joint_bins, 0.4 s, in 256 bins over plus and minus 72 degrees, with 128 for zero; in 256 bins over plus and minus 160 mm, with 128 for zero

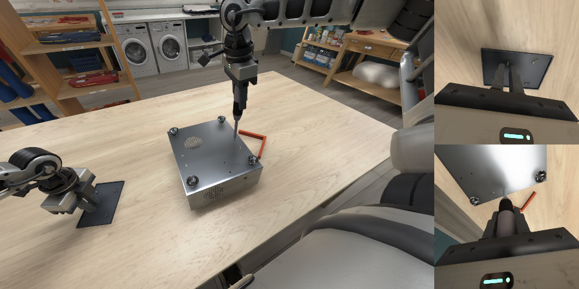R joints 126 49 -122 97 -73 90 -38, 451 -290 261, -2 -13 -99, 98 -19 1, 31. L joints 76 42 -96 89 -101 74 113, 472 210 27, 0 0 -100, 89 -45 0, 12. Torso joints 384. Base. Head -27 45. Camera 112 -37 500, 63 -33 -71, -46 -89 0

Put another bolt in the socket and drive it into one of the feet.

128 128 128 129 128 128 129 2 128 128 128 128 128 128 128 27 128 128 128 128 128 128
